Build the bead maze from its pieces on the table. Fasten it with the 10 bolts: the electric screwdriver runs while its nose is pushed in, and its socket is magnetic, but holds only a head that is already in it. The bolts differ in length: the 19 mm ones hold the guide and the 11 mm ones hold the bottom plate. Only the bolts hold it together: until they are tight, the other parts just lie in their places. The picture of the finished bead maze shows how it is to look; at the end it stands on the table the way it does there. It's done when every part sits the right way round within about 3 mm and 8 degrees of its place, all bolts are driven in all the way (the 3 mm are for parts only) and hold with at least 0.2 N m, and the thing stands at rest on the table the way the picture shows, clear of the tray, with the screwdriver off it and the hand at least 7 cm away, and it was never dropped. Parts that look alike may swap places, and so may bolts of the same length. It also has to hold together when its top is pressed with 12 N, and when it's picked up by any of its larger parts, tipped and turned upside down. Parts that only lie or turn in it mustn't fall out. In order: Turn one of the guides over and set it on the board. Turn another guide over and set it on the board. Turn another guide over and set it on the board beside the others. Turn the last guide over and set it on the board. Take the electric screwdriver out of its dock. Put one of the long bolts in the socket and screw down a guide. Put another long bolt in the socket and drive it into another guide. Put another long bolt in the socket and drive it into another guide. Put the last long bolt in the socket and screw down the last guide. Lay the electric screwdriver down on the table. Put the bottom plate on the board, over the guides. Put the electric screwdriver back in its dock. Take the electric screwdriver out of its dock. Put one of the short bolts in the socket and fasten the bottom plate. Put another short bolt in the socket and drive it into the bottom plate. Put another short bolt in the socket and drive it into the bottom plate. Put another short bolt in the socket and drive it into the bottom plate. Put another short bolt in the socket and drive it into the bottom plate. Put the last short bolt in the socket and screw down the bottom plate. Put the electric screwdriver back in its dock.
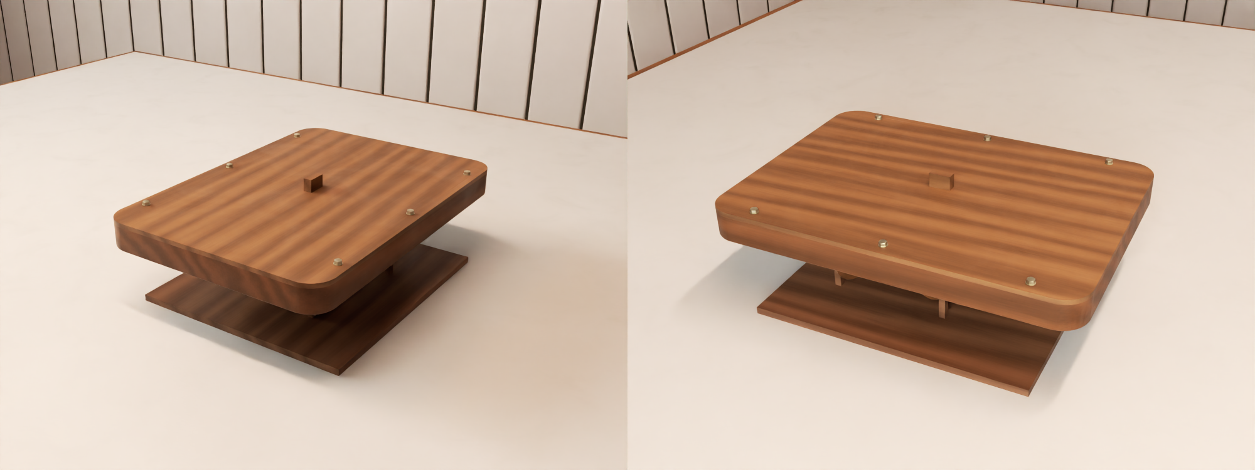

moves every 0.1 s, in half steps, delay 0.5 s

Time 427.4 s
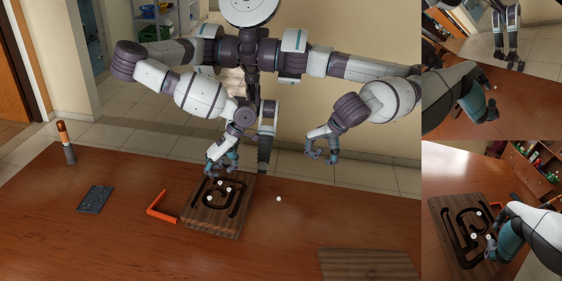C535 R511709497517598504406517472016t524533633i525584636m509554593e429611532 L595688485507597478555478420015t524467633i526417635m509446592e694636535

R540490481479496422500 L472542524499576487500e456512454
R533490485471500423500 L473542523500576487500
R528488489465504426500 L473542523502576486500
R517492494461508435500 L472542526505576487500e451514457
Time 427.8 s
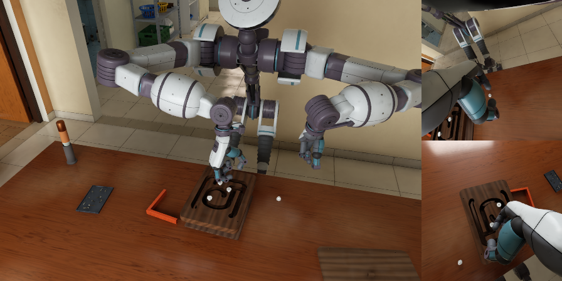C535 R524705493562578511430561464016t524533633i525584636m509554593e411621544 L588697490500595469504469405015t524467633i526417635m509446592e686637525

R510490493460510444500 L472542524505576487500e448488454
R504494498466510456500 L472540524507576486500e441460450
R501500502475508470500 L473542523508576483500e432442448
R498496501485506483500 L473538523509576482500e423434448
